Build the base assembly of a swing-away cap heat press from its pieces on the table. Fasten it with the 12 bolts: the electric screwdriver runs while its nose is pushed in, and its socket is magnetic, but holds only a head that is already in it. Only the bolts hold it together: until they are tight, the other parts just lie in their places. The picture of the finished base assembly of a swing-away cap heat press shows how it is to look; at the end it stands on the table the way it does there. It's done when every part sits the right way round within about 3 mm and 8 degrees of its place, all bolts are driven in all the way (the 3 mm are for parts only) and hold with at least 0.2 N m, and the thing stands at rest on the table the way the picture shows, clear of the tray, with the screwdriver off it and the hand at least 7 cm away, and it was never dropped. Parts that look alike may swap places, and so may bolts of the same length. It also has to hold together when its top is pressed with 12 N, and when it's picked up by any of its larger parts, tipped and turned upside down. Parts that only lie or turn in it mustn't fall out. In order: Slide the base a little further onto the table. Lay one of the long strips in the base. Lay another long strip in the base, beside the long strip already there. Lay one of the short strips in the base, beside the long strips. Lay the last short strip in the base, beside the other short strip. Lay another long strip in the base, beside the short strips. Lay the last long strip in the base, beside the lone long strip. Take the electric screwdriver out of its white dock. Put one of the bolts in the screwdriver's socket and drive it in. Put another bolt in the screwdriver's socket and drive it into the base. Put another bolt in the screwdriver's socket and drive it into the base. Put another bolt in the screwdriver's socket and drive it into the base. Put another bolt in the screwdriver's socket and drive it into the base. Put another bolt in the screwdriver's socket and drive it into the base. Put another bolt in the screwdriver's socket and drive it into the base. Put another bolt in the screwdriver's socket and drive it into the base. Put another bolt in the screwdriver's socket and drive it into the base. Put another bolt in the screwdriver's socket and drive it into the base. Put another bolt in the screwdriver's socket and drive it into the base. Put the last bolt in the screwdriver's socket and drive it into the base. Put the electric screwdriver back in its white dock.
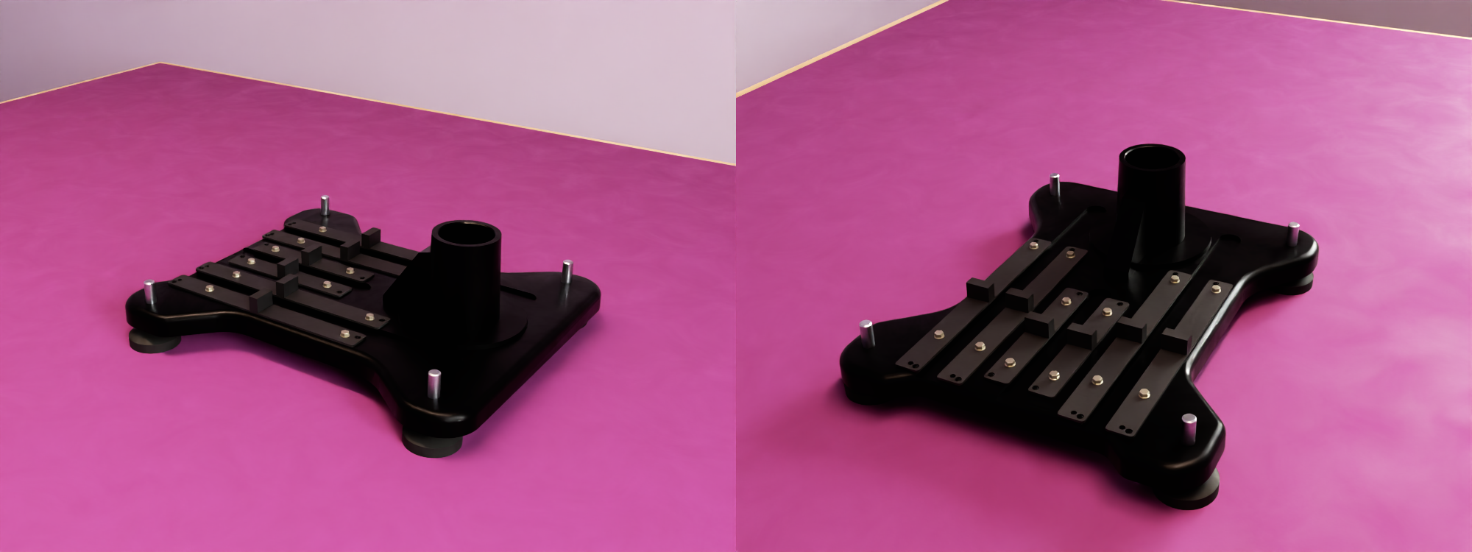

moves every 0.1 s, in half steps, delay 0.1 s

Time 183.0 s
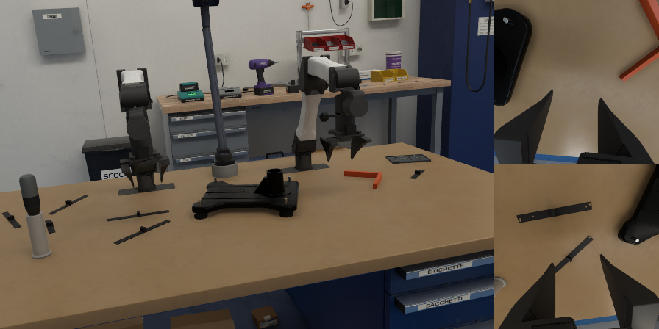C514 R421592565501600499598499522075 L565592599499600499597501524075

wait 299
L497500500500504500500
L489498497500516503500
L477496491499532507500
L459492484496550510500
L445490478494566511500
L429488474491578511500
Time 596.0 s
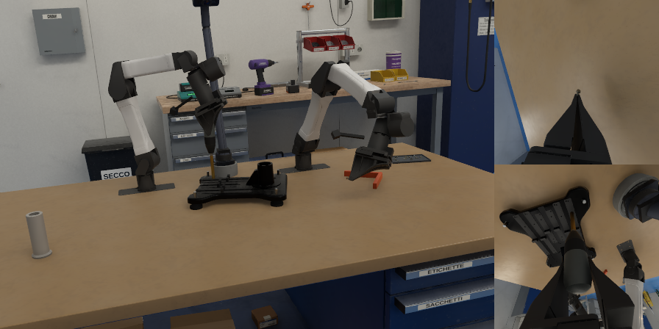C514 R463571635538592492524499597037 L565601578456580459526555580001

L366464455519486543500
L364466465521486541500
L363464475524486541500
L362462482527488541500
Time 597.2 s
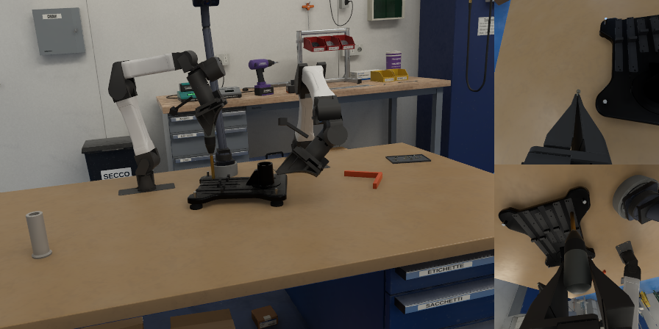C514 R463571635538592492522499598037 L514591574428567479505535594001

hold
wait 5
R499498499500504503500 L490494501497502503500
R499480496499508501500 L477494505499506501500
R514462480494520491500 L456494515499512501500
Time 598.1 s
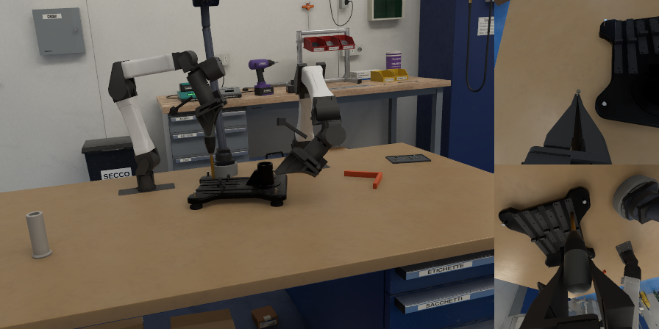C514 R463571635538592492522499598037 L513591574428566480506535594001

R536448459486538480500 L436494524499516501500
R551442438479554464500 L422492532500520503500
R561444420475570455500 L416490535500520503500
R564448411474576447500 L426486533501516501500
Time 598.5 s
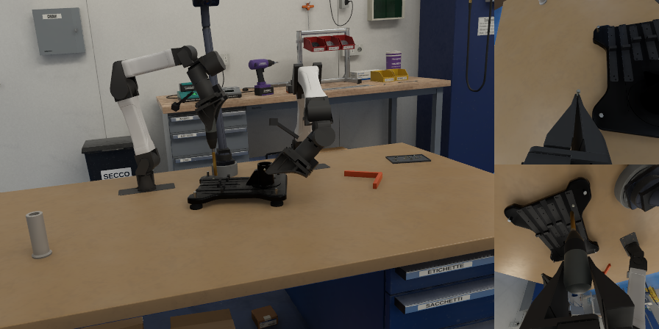C514 R466565631542589483535502594037 L504591578426566486514535593001

R563446410474578442500 L443480531503512500500
R560444410476578439500 L463478525
R556438411479576436500 L480482520501502499500
R550432411479574433500 L493486513501500499500
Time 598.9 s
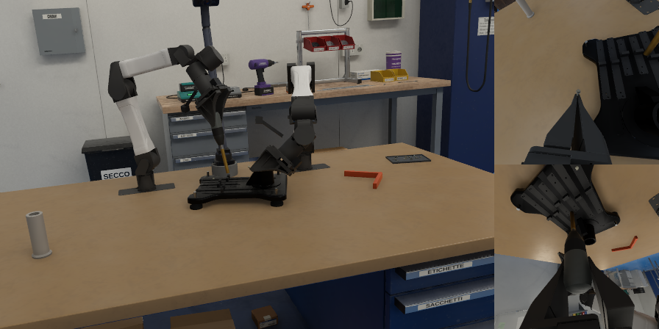C514 R472560619549576457567499574037 L494588582425566492521535591001

R546426413481572432500
R539422414482570431500
R532418415484568429500
R523422424484562432500
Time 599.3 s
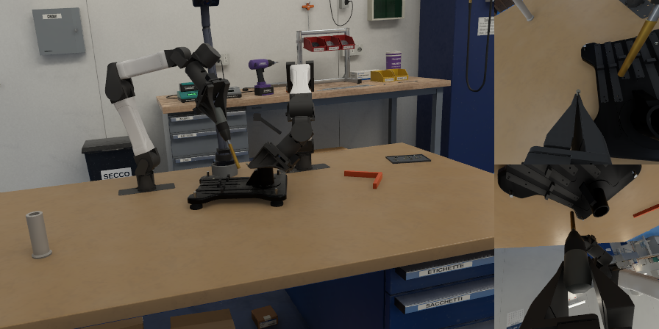C514 R475555611549562440583488555037 L494587583425566492521535591001

R519426434485552439500
R515440449489538452500
R512454463490524465500
R510472479493512479500
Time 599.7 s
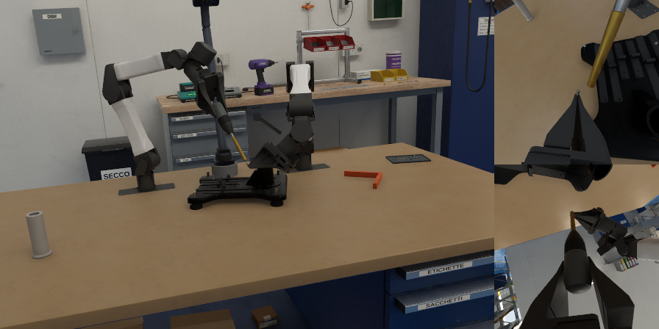C514 R475549603546550427589473537037 L494587583425566492521535591001

R507484490496504490500
R507486496496500493500
hold
hold
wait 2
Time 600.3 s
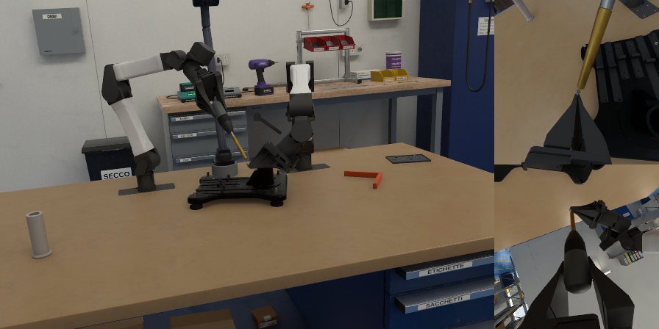C514 R475550603546549426589472536037 L494587583425566492521535591001

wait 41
R509480494496502490500 L504498501500500497500
R510478493 L508496503499500496500
L508494503
R510476493494502489500 L507492504
L501490507
R510478493 L499490510500500497500
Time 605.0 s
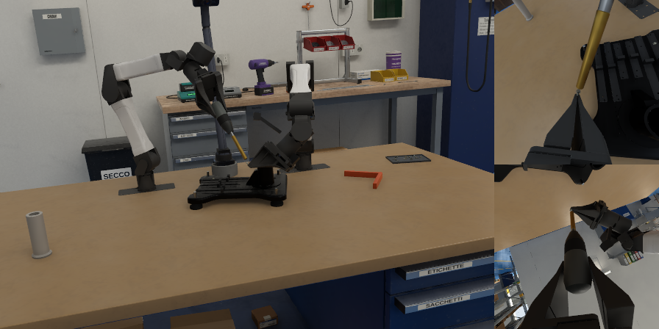C514 R475549603546549426589472536037 L495587583426566492521535591001

L496492510
L499494507501498499500
L497494506
L497492503501498501500
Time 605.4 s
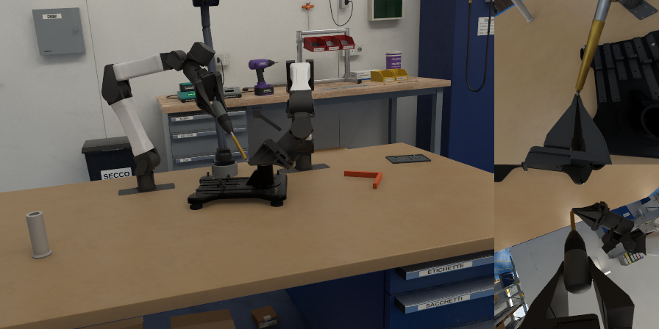C514 R475550603546549426589472536037 L494585585426566491521535591001

L499490501500500500500
L501492499499500501500
L504492499
L504492501
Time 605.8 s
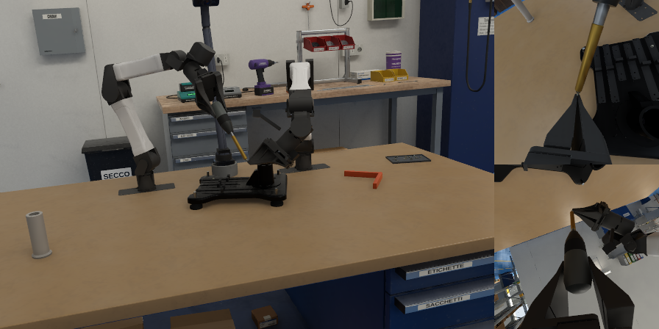C514 R475550603546549426589472536037 L494584584426566491521536591001

L501492504
L497492506
L494494506
L493496504
L493498501
L493498499501500501500
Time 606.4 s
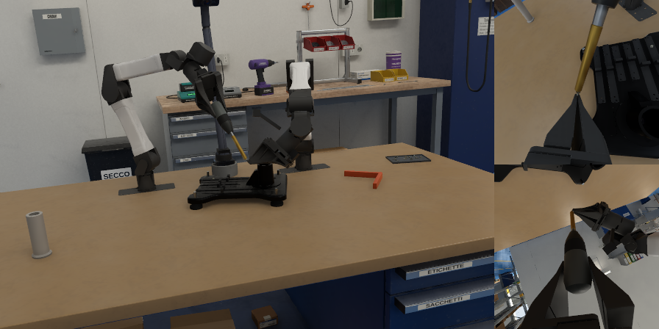C514 R475549603546549426589472536037 L494584585426566491521536591001

L496498499
L499496499
L501496499
L503494500
L504494501500500503500
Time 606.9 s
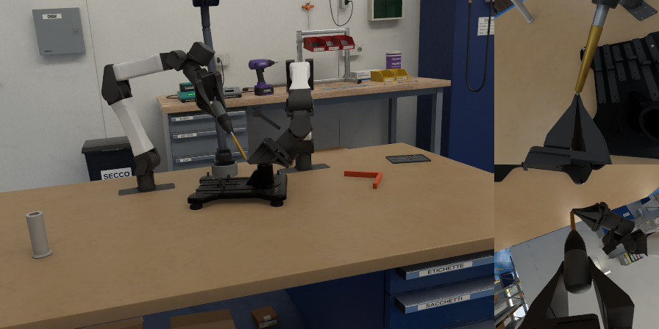C514 R475549603546549426589472536037 L494584584426567491521536591001

L503492506
L499492507
L493490507
L491492506
L491492503
L494494503
L494494503503500503500
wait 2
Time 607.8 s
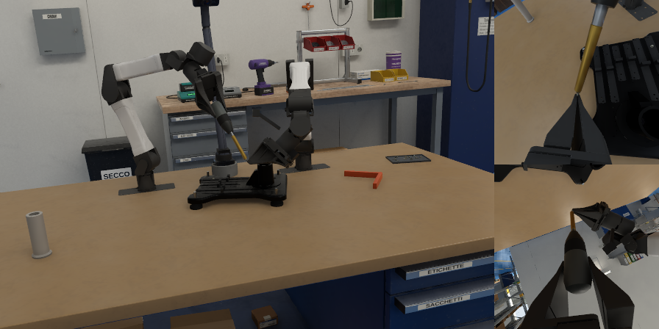C514 R475549603546549426589472536037 L494584585426567491521536591001

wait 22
L500498500500500503500
R511478492 L504504496499500501500
L506506494
L501504496
L497498497500500500500
L493490501
L493488504
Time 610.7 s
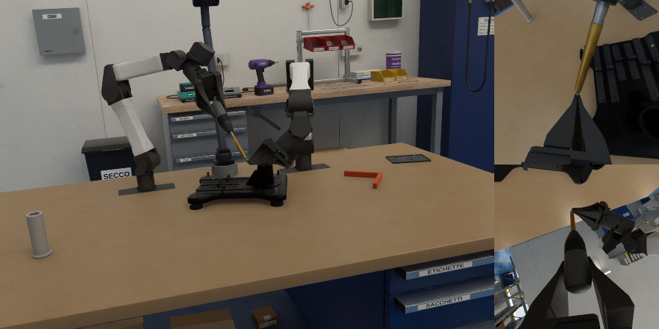C514 R475549603546549426589472536037 L494585584426567491521536591001

L496488504501500501500
L500490503
L504492501500500503500
L504492501
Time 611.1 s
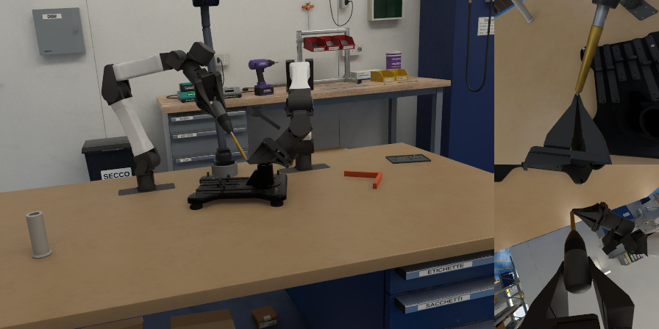C514 R475549603546549426589472536037 L494584584426567490521536591001

L503492503
L497492506
L493492507
L490494507
hold
L492496500500500503500
L490498499
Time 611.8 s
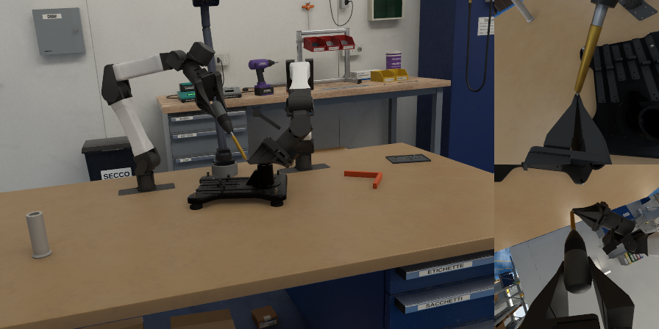C514 R475549603546549426589472536037 L494584585426567491521536591001

L493498499503500503500
L497496500
L500494500
L504492501
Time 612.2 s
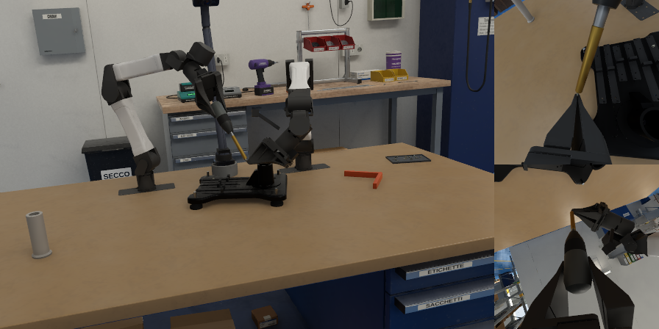C514 R475549602546549426589472536037 L493584584426567491521536591001

L503490503500502503500
L503490506
L497490508
R510478493 L491492508499502504500
L489492508
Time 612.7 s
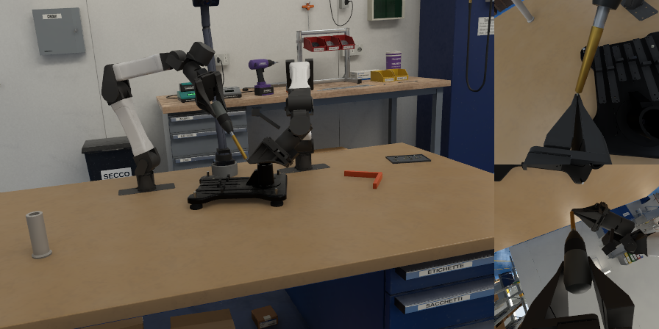C514 R475549602546549426589471536037 L494584585426567491521536591001

L490494507
L491494503501500504500
hold
R511476492 L494492503503500503500
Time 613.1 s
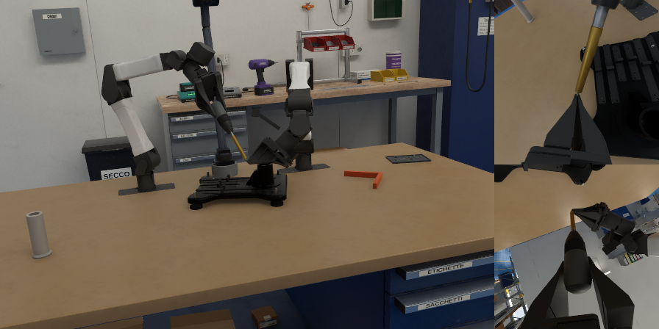C514 R475549603546549426589472536037 L493584585426567491521536591001

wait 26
R516476493490492493500 L494492506504500504500
R518474496483480500500 L493492507504500507500
R523474497476464510500 L496490507504502507500
R524476499469452517500 L497486506501502507500
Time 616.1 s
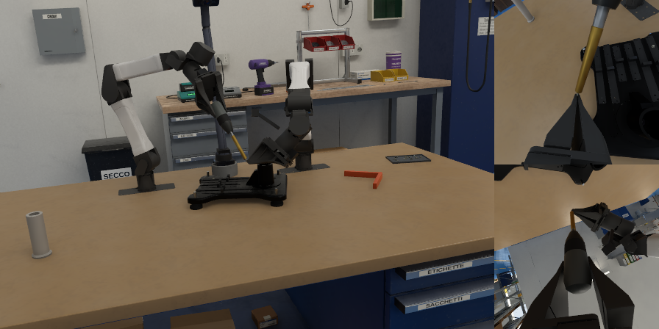C514 R475550603547549427588475540037 L493584585426567491521536591001

R525476500464444521500 L499484504
R525476500462438524500 L500484503500502506500
R524478502460436525500
R523478503459436524500 L496486504
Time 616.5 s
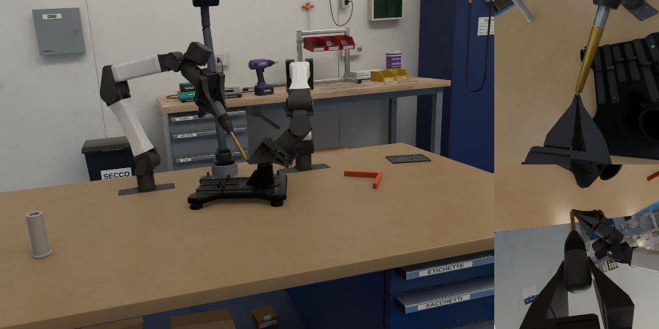C514 R475550603557548433579492561037 L494584585426567490520536591001

R520480503460436525500 L493488504
R520480503460438525500 L490490504
R517482503462438527500 L489490503
R513488504463436528500 L487492504500502506500
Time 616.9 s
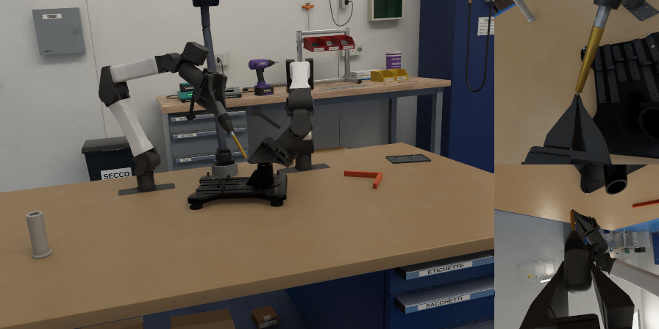C514 R476550603567549444557516581037 L494584585426567490520536591001

R511488506463436528500 L487492504
R511488506463436528500 L489492506
R511488506464440527500
R513486502466446522500
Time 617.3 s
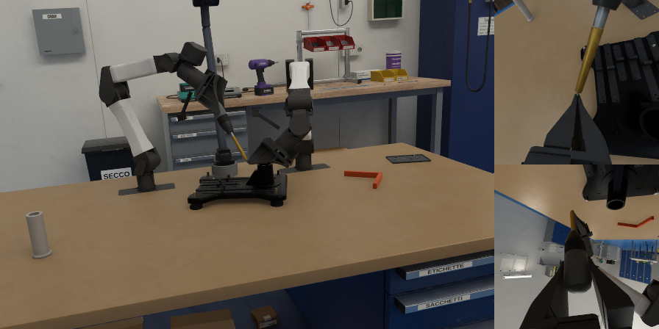C514 R475551604572552454534532588037 L493584585426567491521536591001

R513482499473458515500 L496490501
R511478494 L499490501
R513474493486484500500
R514470492489494491500 L503490500499502504500
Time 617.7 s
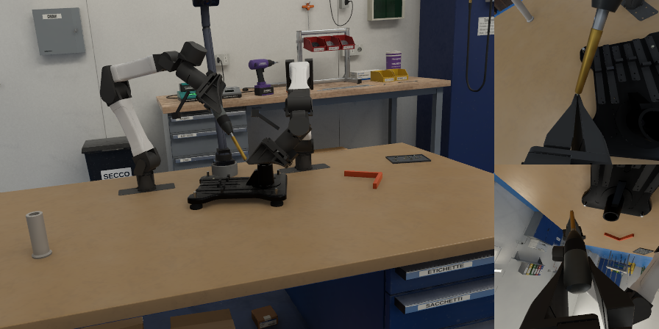C514 R475551604573556462514543589037 L493584585426567491521536591001

R514468492 L503498497499502501500
R516466490490498487500 L504504493496500499500
L506510492497500497500
L509514492
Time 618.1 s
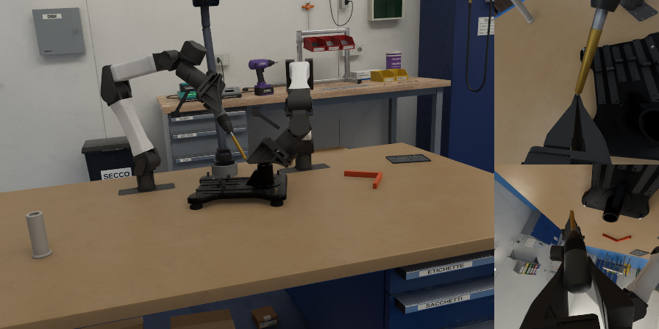C514 R475550604573556462513544589037 L494584585426566490521536591001

L509514492
R517468492 L510514493
L510514493497498494500
hold
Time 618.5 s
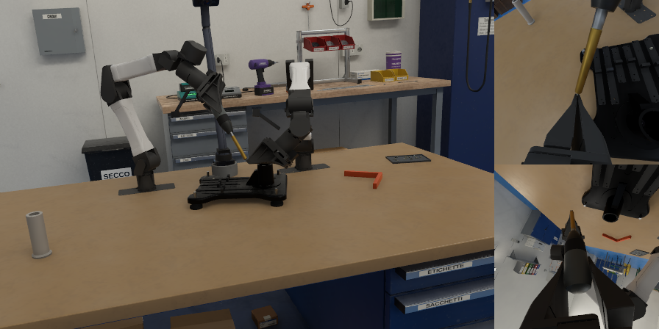C514 R475550604574556462513544589037 L494584584425565491520536591001

hold
hold
hold
hold
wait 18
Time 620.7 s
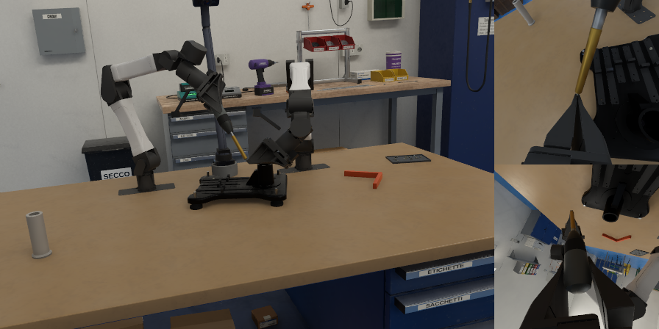C514 R475550604574556462512544589037 L494584585424565491520536591001

hold
hold
L506510494497500494500
L504506496497500497515
L504506496497500497511
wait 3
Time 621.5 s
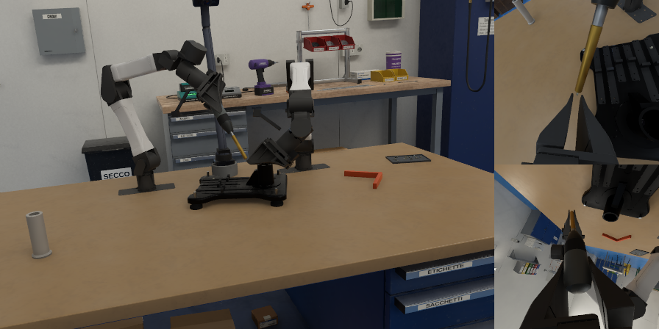C514 R475550604574556462512544589037 L494585584425565491520536591012

L504504499499500499500
L504504501
L507504501500502500500
L507504501
L511504500
L513504499
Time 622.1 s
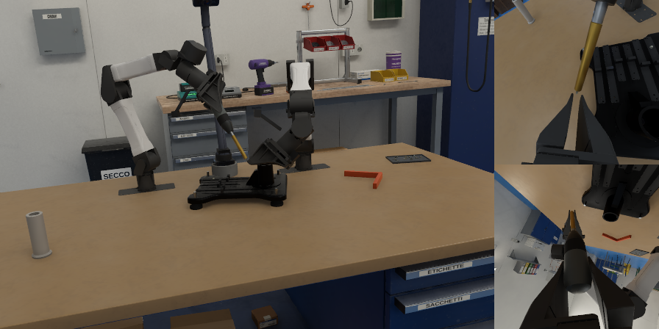C514 R475550604574556462512544589037 L495585584425565491520536591012

L516504496
L514504494
hold
L506502500
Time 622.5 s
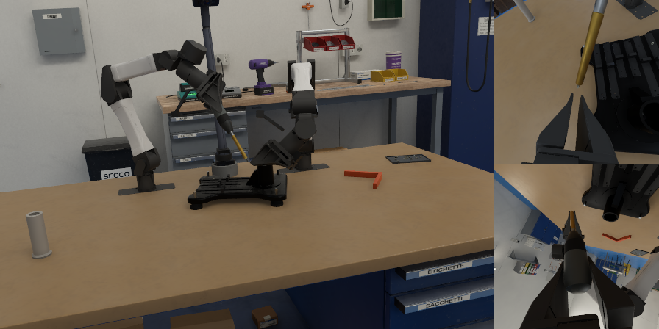C514 R475550604574556462512544589037 L497586583425566491520536591012

hold
hold
hold
L500498503500500503500
